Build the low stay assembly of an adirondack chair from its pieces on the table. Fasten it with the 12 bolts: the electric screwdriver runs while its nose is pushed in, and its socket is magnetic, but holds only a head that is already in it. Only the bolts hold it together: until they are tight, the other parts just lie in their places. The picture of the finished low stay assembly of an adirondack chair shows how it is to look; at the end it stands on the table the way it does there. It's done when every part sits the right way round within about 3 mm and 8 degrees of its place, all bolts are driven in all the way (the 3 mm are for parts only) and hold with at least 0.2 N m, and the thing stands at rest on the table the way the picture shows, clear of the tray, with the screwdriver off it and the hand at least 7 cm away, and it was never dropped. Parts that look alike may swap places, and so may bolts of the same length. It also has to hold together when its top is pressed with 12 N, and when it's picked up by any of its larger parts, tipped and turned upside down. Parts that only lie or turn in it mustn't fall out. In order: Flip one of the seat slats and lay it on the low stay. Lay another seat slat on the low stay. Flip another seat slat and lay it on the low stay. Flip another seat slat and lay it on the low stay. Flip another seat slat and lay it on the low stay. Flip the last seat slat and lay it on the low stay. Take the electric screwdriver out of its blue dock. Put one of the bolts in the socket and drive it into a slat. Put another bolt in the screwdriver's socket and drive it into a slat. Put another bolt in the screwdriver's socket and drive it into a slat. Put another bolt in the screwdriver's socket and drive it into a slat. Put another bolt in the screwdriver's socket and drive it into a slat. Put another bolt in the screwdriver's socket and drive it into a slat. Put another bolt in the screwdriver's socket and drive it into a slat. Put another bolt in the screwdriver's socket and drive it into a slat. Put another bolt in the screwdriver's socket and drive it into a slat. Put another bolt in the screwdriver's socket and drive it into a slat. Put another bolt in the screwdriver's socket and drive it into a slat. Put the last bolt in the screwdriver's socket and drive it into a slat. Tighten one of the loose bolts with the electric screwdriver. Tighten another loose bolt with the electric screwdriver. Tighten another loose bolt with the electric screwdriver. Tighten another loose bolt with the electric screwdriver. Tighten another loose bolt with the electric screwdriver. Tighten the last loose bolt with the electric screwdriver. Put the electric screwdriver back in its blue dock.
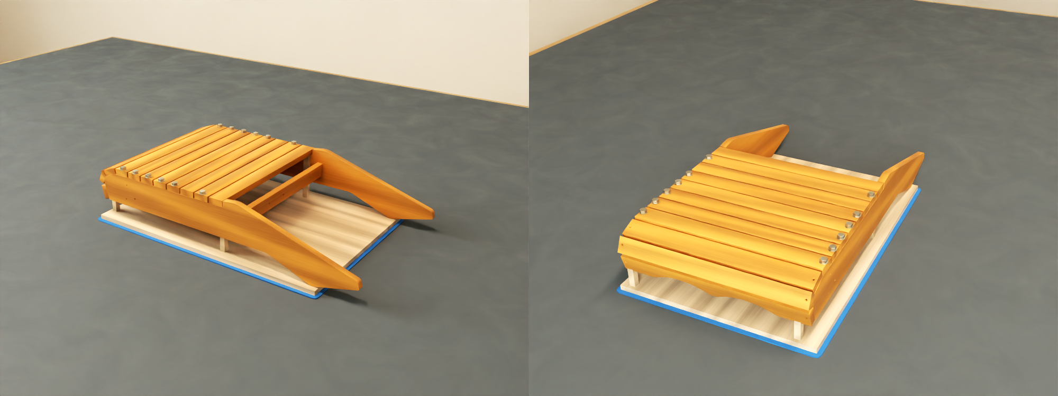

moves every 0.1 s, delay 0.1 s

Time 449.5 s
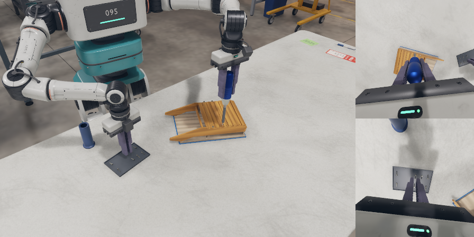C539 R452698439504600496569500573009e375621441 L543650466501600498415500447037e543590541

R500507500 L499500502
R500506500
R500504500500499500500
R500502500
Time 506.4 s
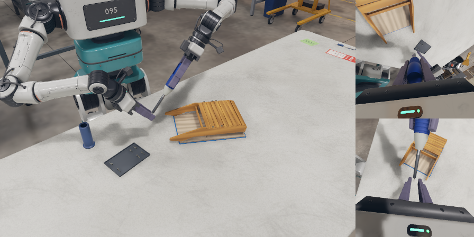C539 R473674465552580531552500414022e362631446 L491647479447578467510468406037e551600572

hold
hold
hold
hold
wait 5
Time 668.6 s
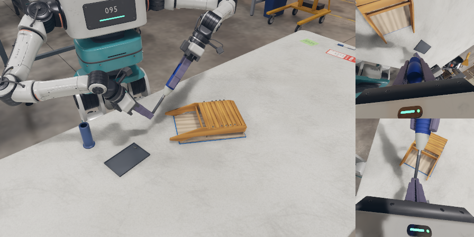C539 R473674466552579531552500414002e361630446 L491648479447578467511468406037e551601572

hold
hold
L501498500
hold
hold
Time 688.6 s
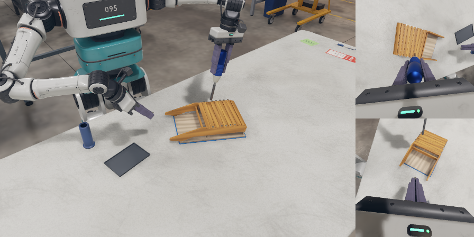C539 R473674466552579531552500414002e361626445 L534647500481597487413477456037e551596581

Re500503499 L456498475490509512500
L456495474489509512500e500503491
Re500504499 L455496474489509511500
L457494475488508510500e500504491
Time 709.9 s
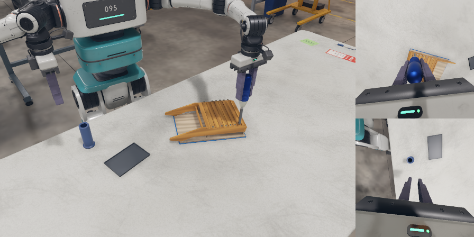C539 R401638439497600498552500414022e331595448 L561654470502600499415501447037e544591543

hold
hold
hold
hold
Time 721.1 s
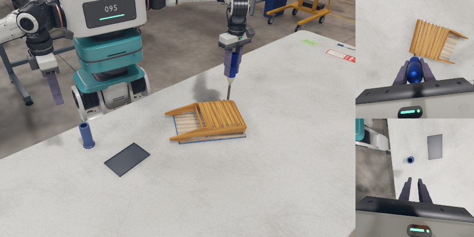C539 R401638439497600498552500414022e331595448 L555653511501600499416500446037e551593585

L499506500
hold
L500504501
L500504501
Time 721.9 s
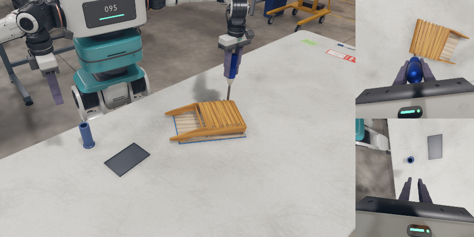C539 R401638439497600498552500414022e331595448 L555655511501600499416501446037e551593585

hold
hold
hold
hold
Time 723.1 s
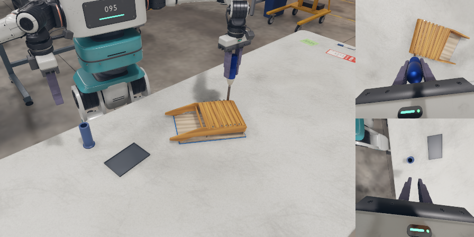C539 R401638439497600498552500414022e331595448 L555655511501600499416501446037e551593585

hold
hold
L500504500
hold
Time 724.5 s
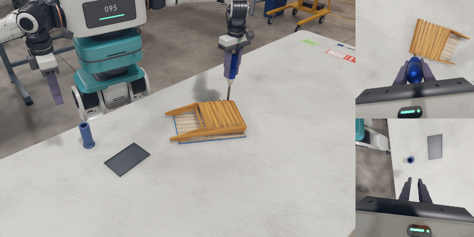C539 R401638439497600498552500414022e331595448 L555655511501600500417501445037e551593585

L500497501500496500500
L500496501500498500500
L500494501
L500491500
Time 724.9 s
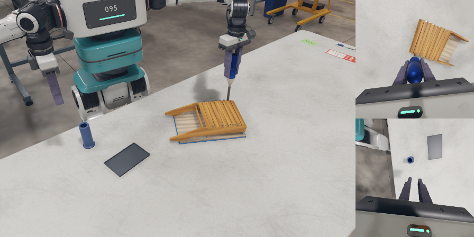C539 R401638439497600498552500414022e331595448 L555654511501600499419500442037e551593585

L500492499
hold
hold
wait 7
L495498499500502500500
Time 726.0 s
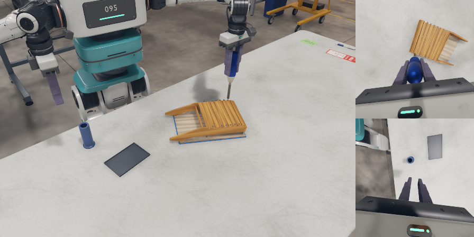C539 R401638439497600498552500414022e331595448 L555652511501600499419500442037e551592585

L488498498500505500500
L487499498500505500500
L491500499500503500500
L497501500
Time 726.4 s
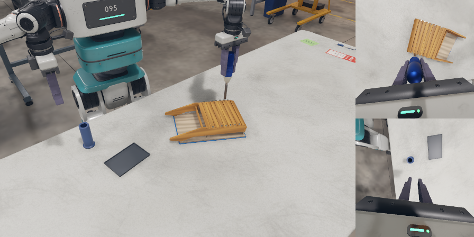C539 R401638439497600498552500414022e331595448 L550652510501600499415501447037e551593584

L499502500e500497501
L500502500
hold
hold
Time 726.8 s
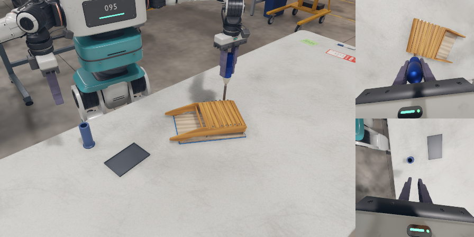C539 R401638439497600498552500414022e331594448 L550653510501600499415500447037e551592584

hold
hold
hold
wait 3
L500500500
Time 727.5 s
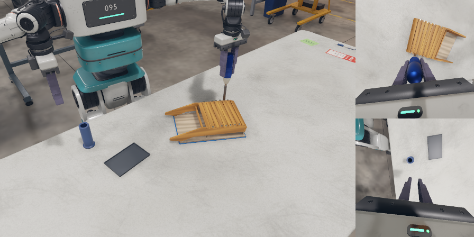C539 R401638439497600498552500414022e330594448 L550653510501600499415500447037e551592584

L500501500
L500503500
L500505500
L500506500
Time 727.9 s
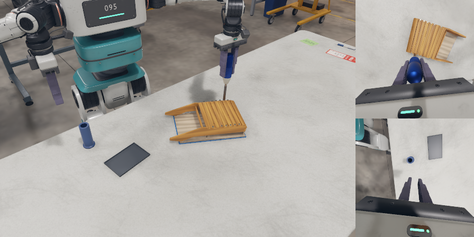C539 R401638439497600498552500414022e330594448 L550654510501600499415501447037e551592584

hold
L500504500
L500505500
hold
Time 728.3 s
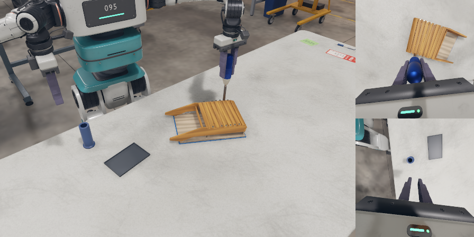C539 R401638439497600498552500414022e330594448 L550655510501600499415501447037e551592584

L501503500
hold
hold
L500504500
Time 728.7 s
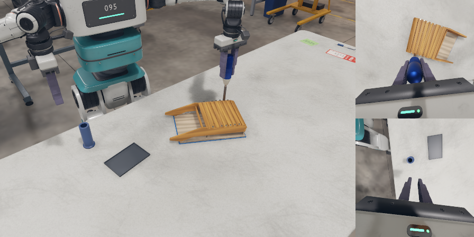C539 R401638439497600498552500414022e330594448 L550655510501600499415500447037e551592584

hold
L500504500
L500504500
hold
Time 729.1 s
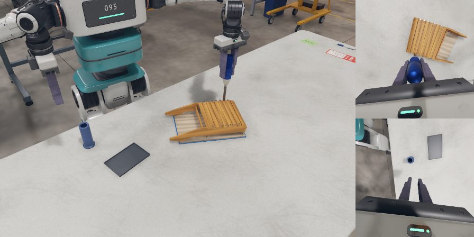C539 R401638439497600498552500414022e330594448 L550655510501600499415501447037e551593584

hold
hold
L499503500
L500503500
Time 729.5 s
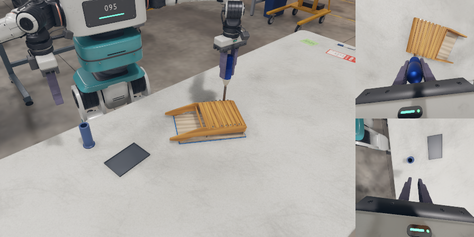C539 R401638439497600498552500414022e330594448 L550655510501600499415501447037e551593584

L500504500
hold
hold
L500504501
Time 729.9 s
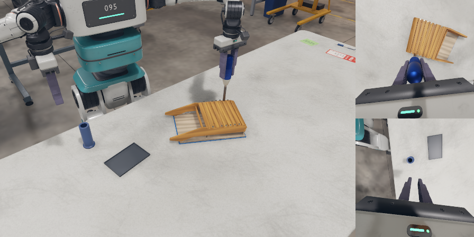C539 R401638439497600498552500414022e330594448 L550655510501600499415501447037e551593584

hold
hold
hold
hold
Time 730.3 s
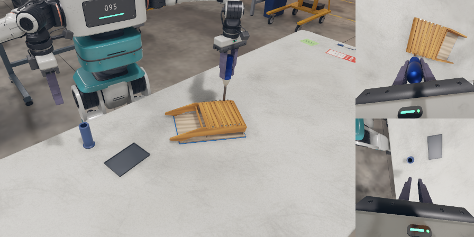C539 R401638439497600498552500414022e330594448 L550655510501600499416500446037e551593585

hold
L500501500500499500500
L500499501500497500500
L500498501500496500500
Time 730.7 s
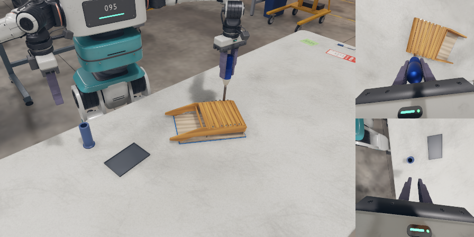C539 R401638439497600498552500414022e330594448 L550655510501600499417500445037e551592585

L500497501500496500500
L500496500
L500494499
L500491499
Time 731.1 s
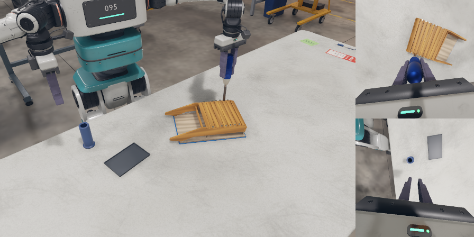C539 R401638439497600498552500414022e331594448 L550654510501600499419500442037e551592585

L500492499
hold
L500498500
hold
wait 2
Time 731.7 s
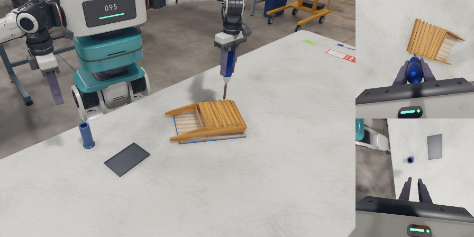C539 R401638439497600498552500414022e331594448 L550652510501600499419500442037e551592584

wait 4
L497499500
L491499499500503500500
L486499498500506500500
L489500498
L494502499
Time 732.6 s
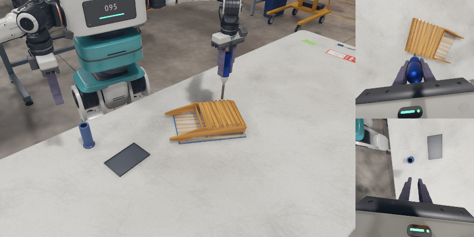C539 R401638439497600498552500414022e330594448 L546652509501600499416501446037e551592583

L498502500
L500501500
hold
hold
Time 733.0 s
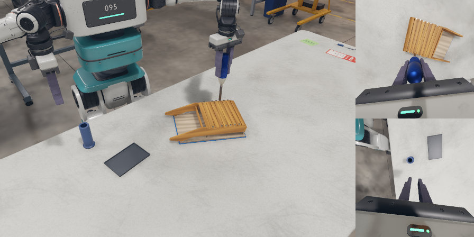C539 R401638439497600498552500414022e331594448 L546653509501600499416500446037e551592583

hold
hold
hold
hold
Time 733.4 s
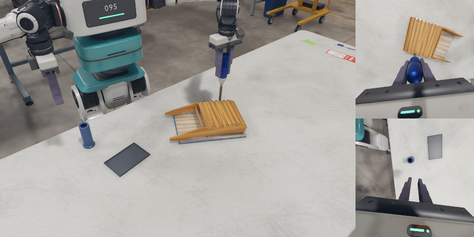C539 R401638439497600498552500414022e330594448 L546653509501600499416500446037e551592583

hold
hold
L501499501
hold
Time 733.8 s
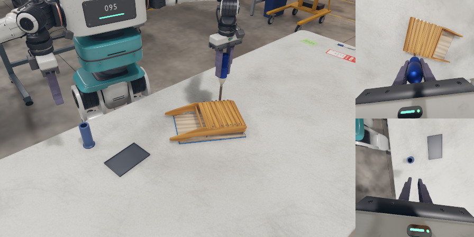C539 R401638439497600498552500414022e330594448 L546653509501600499416500446037e551592583

L501499501
L501499500
hold
L500499499
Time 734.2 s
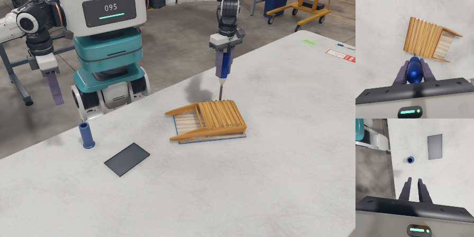C539 R401638439497600498552500414022e330594448 L546653509501600499416500446037e551592584

L499499499
hold
hold
hold
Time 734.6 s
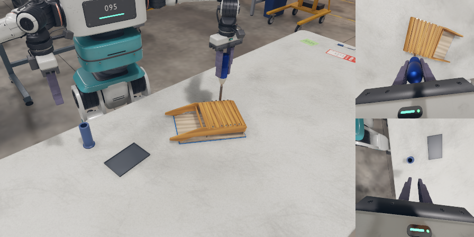C539 R401638439497600498552500414022e330594448 L546653509501600499416501446037e551592583

hold
hold
hold
hold
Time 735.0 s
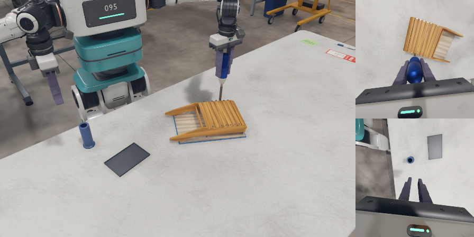C539 R401638439497600498552500414022e330594448 L546653509501600499416500446037e551592583

hold
hold
L500500500
L500501500
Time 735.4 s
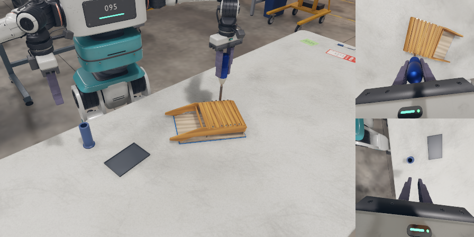C539 R401638439497600498552500414022e330594448 L546653509501600499416500446037e551592583

L500503500
L500505500
L500505500
hold
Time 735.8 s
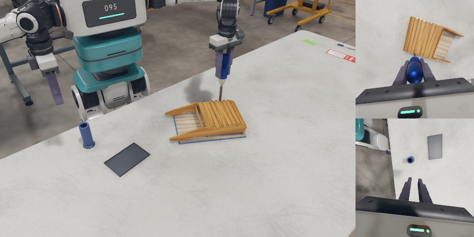C539 R401638439497600498552500414022e330594448 L546654509501600499416501446037e551593583

L500504500
hold
hold
hold
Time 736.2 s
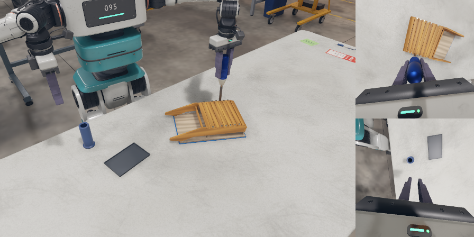C539 R401638439497600498552500414022e330594448 L546655509501600499416501446037e551593583

hold
hold
L500504501
hold
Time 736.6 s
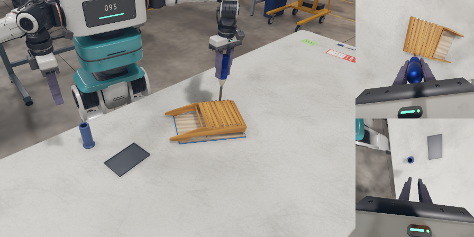C539 R401638439497600498552500414022e330594448 L546655509501600499416501446037e551593583

hold
L500503500
hold
L500504500
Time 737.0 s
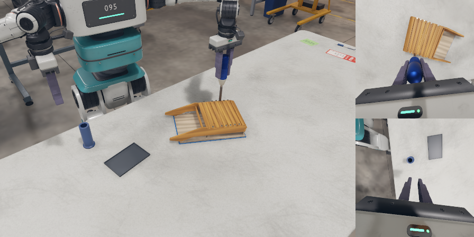C539 R401638439497600498552500414022e330594448 L546655509501600499416500446037e551593583

hold
hold
hold
hold
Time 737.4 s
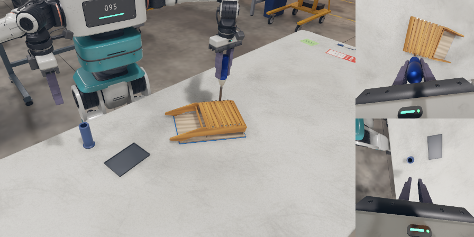C539 R401638439497600498552500414022e330594448 L546655509501600499416501446037e551593583

L500504500
hold
hold
L500504500
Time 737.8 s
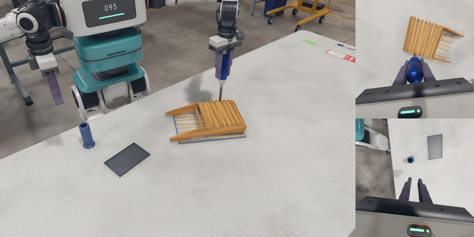C539 R401638439497600498552500414022e330594448 L546655509501600499416501446037e551593583

hold
hold
hold
L501504500
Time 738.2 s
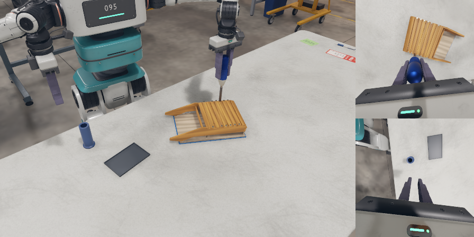C539 R401638439497600498552500414022e330594448 L546655509501600499416501446037e551593583

hold
hold
hold
hold
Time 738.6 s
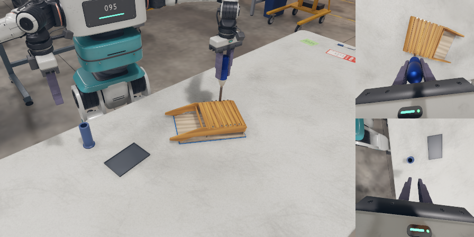C539 R401638439497600498552500414022e330594448 L546655509501600499416500446037e551593583

L500503500
L500500500500499500500
L500498500500497500500
L500497500500496500500
L500497500500496500500
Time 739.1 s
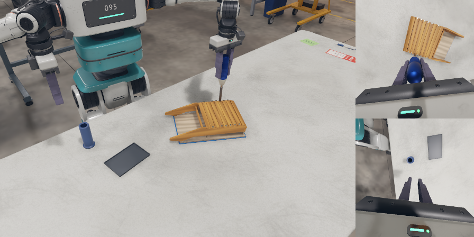C539 R401638439497600498552500414022e330594448 L546655509501600499417500444037e551593583

L500495500
L500493500
L499491500
L499494500
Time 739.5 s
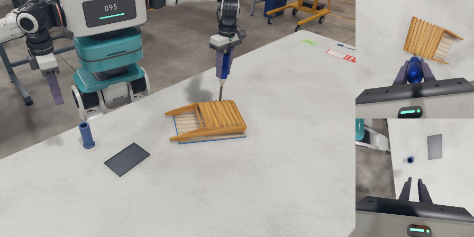C539 R401638439497600498552500414022e331594448 L546653509501600499419500441037e551592583

hold
L500498499
hold
hold
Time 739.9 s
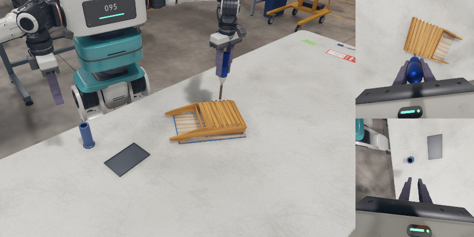C539 R401638439497600498552500414022e331594448 L546652509501600499419500441037e551592583

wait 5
L495499500500502500500
L488499499500506500500
L487500499500506500500
L492502500
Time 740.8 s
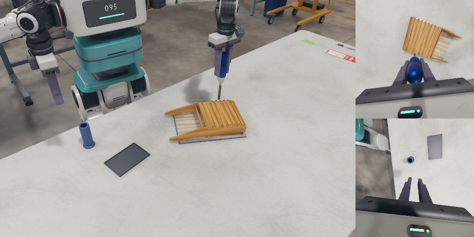C539 R401638439497600498552500414022e330594448 L543652509501600499416500446037e551592582

L497502500
L499502500
hold
L499499500
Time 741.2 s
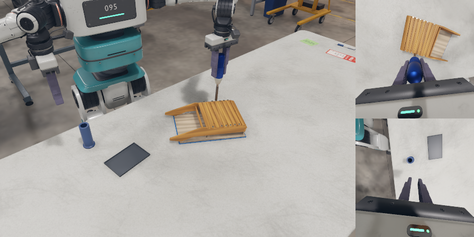C539 R401638439497600498552500414022e331594448 L541653509501600499415500447037e551593582

hold
hold
hold
hold
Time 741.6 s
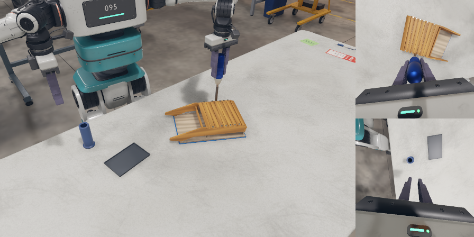C539 R401638439497600498552500414022e330594448 L541653509501600499415500447037e551593582

hold
hold
L500500500
L500502500
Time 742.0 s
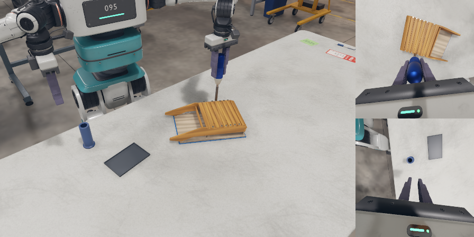C539 R401638439497600498552500414022e330594448 L541653509501600499415500447037e551593582

L500503500
L499503500
L499505500
L500505500
